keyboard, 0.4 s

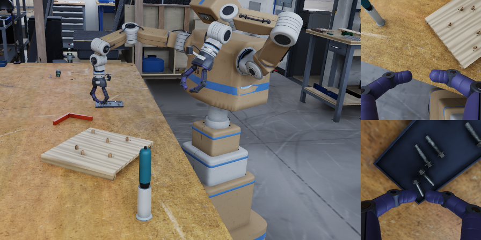R -397 663 1954, 0 100 0, 83 0 -56, 11, tips 0 -14 130, 0 13 131. L 43 383 1308, -44 85 -29, -56 0 83, 23, tips 0 20 130, 0 -19 131. Base. Camera 1440, 2 35 94, 100 -5 0

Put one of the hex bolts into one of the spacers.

R> a1 f16 L> x1
